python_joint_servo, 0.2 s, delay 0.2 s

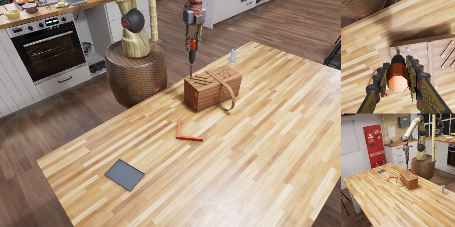R joints -13 -16 27 114 0 56 33, 399 88 1098, -2 0 -100, 34 94 -1, 31. Torso joints 225. Base. Camera 1090 -684 1587, -55 49 -67, 68 73 -2
arm.servo_j([-0.231, -0.281, 0.475, 1.996, 0.008, 0.969, 0.578])
arm.gripper.move(0.031)
torso.move(0.225)
base.move(0.000, 0.000, 0.000)

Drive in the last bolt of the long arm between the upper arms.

arm.servo_j([-0.230, -0.283, 0.480, 2.002, 0.012, 0.957, 0.576])
arm.gripper.move(0.000)
